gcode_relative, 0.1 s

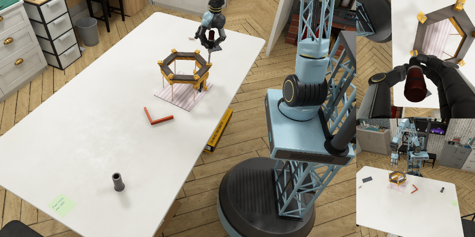R 460 -386 337, 3 0 -100, 96 -28 3, 15, tips 0 -23 174, 30 11 175, 0 15 177, -30 95 176. Base. Camera 464 934 1154, 9 -67 -73, -99 -13 0

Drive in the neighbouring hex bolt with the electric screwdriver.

G91 G1 X0.1 Y0.4 Z-0.7 A0.0 B0.0 C0.0 S0.6
